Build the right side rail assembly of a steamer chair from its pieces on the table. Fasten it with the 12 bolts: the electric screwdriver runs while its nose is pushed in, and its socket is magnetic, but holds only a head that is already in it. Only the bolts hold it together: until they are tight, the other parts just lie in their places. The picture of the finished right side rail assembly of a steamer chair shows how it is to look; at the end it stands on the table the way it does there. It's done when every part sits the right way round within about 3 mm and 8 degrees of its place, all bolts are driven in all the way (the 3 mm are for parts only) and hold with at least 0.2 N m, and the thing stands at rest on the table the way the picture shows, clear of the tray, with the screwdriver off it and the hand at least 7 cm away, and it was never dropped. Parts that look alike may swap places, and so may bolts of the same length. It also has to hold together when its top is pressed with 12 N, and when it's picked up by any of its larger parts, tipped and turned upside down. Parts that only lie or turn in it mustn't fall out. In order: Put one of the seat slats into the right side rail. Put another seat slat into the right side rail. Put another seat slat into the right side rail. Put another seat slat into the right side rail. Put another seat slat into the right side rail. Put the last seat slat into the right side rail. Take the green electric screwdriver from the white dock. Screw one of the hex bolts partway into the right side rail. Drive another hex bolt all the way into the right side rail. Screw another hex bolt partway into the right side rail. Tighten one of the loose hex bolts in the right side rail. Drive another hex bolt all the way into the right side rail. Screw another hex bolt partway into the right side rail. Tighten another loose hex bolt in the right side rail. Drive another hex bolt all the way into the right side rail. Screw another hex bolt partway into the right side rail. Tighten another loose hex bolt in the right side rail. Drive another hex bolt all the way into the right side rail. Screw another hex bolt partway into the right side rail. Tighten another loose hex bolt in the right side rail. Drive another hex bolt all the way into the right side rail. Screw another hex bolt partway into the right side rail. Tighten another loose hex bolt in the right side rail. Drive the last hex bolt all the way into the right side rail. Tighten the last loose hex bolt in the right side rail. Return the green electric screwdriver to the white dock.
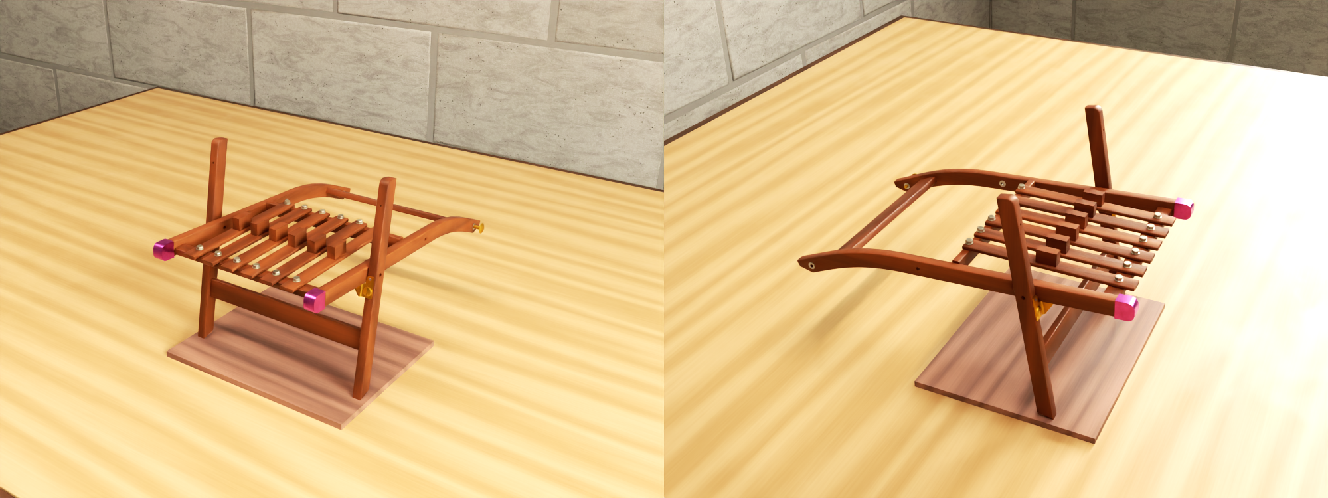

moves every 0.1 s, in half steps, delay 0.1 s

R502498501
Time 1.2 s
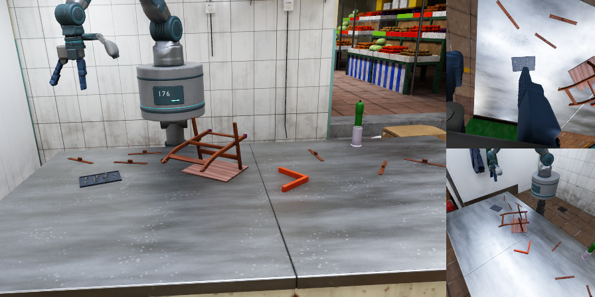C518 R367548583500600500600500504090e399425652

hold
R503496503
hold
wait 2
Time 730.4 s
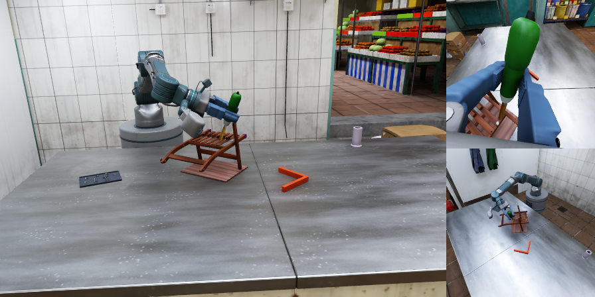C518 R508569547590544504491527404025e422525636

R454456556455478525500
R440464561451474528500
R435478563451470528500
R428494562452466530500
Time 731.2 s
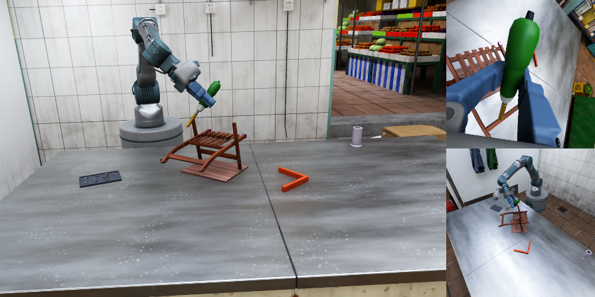C518 R483564570567575498534467412025e413493662

R403532550468456528500
R399532544471458527500
R397532543474458529500
R396532537478458528500
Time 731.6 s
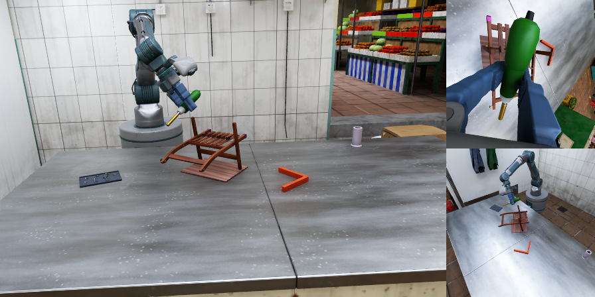C518 R464571579552585497564458436025e408487671

R395532533479456525500
R392532529483456524500
R391532526485458524500
R390528522487458524500
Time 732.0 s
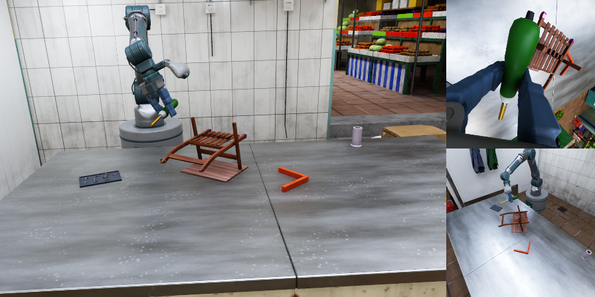C518 R443578586538593497587464466025e404484676

R391528517487456524500
R390526513489456523500
R389524508491456523500
R386522506493456522500
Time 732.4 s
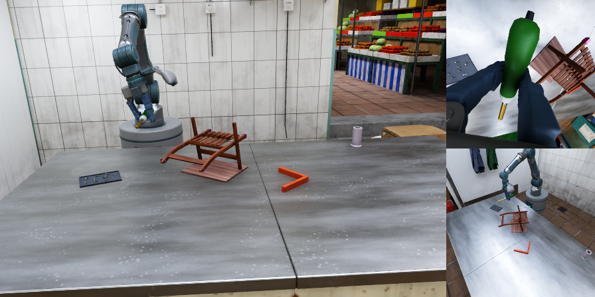C518 R422584589524597498597476497025e399483677

R385520502495456522500
R387518498495456522500
R389518493497454521500
R391516489499452521500
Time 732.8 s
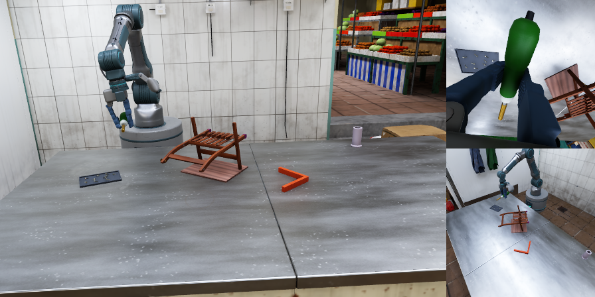C518 R399588589511599499595490529025e395484676

R389516483501452522500
R388516477503450522500
R391516474503448522500
R394518467505446521500
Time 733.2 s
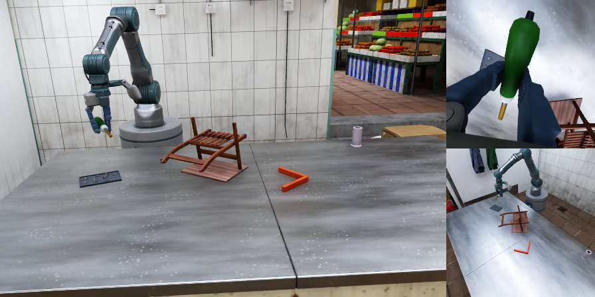C518 R377592586497600502579501561025e389487669

R397522463507444523500
R401528455511442522500
R410534451511440522500
R424542446513440522500
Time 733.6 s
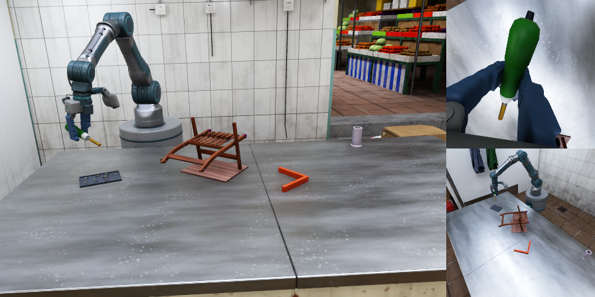C518 R359596579485599503553505585025e386492662

R442550446515444521500
R463558449515450519500
R482560457512458516500
R499554469509470510500
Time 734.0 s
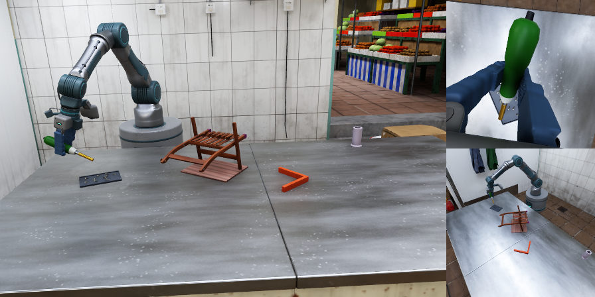C518 R346608567469595505512499599025e383506647

R508544482506482507500
R514532491
R514520497
R509508502
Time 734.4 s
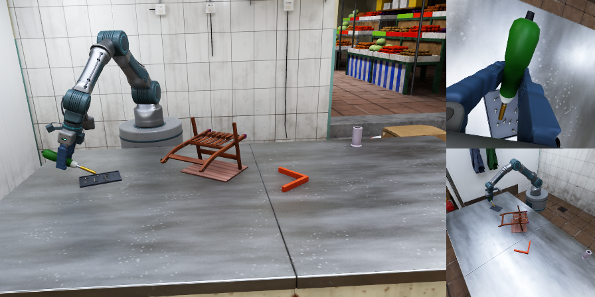C518 R347616564464593505500495600025e384510643

R505500503
hold
hold
hold
hold
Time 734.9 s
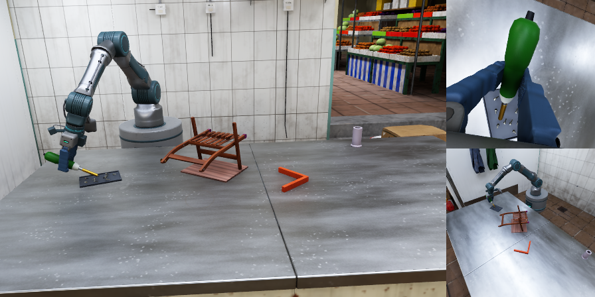C518 R348618564465593505501495600025e384510643

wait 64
R504496501
R513498501
R523498503500498500500
R528500504
R527504502500498498500
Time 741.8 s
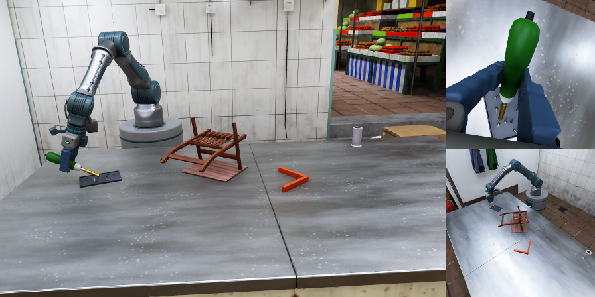C518 R350619564465593505500495600025e385510643

R519510502
R513512501
R506508501
R502504501
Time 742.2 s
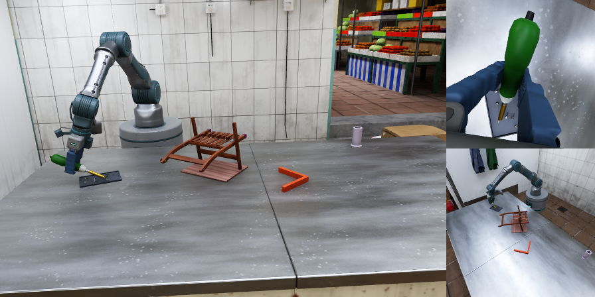C518 R354621564465594505500495600025e387511642

R500500502
hold
hold
hold
R502496501
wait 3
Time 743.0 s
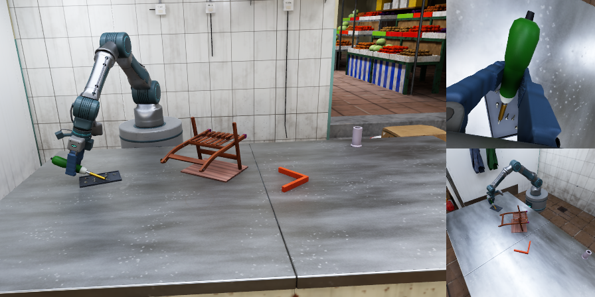C518 R355622564465594505500495600025e387511642

hold
hold
hold
hold
hold
hold
hold
hold
hold
hold
hold
hold
hold
hold
hold
hold
hold
hold
hold
hold
hold
R500496502
R500498502
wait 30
R502496501
R504496501
hold
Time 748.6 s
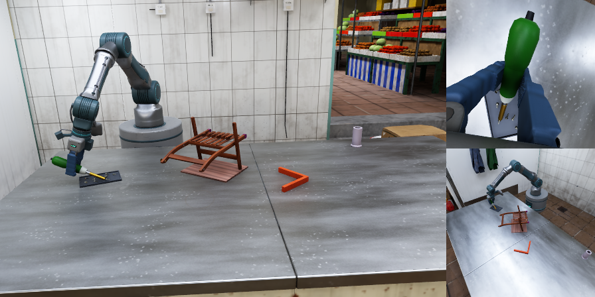C518 R355622564466594505500495600025e387511641

R505496503
R505496503
R505496503
R504496501
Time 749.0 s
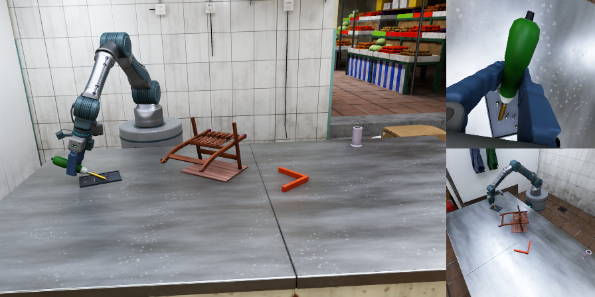C518 R355622564466594505500495600025e387511642

R504496501
R506496499
hold
R504496499
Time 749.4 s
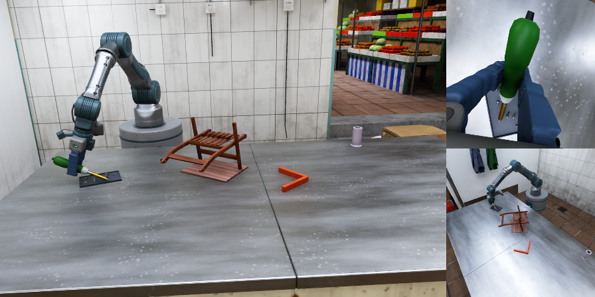C518 R356622563466594505499495600025e388512641

R504496501
R509496502
R514496505499502502500
R516496507
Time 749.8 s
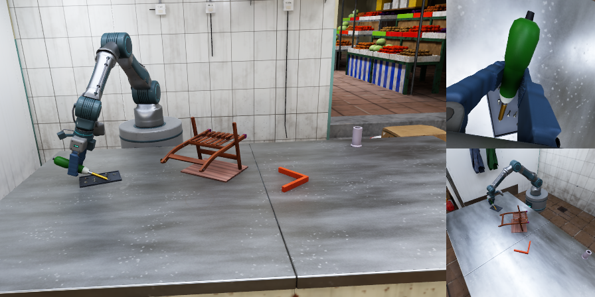C518 R357622563466594505500495600025e389511641

R516496507500504500500
R515496503
R515496501
R515496503
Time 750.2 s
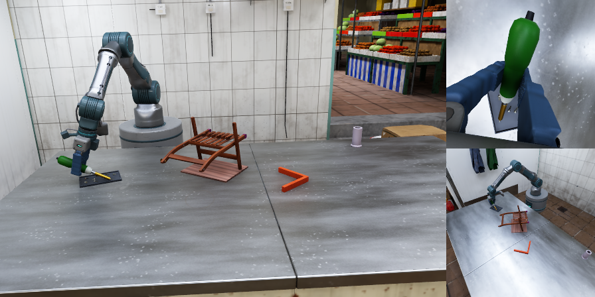C518 R360622564466594505502495600025e390511641

R515496503
hold
hold
hold
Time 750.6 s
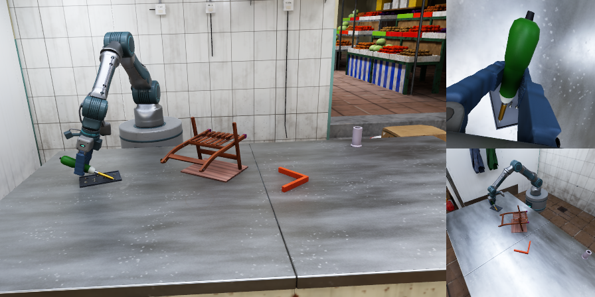C518 R363622564466594505502495600025e391511641

hold
hold
hold
R500496502499500502500
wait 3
